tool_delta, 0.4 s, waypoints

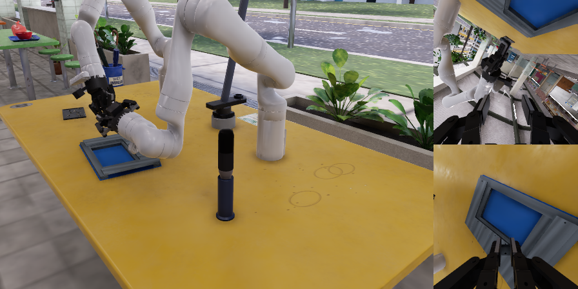R -380 422 1219, 29 88 -37, -76 45 47, 14. L -324 347 1064, -61 0 79, -69 50 -53, 54. Camera 536, 0 39 92, 100 0 0

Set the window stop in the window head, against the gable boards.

R479509521468493520495 L500500500500500500500
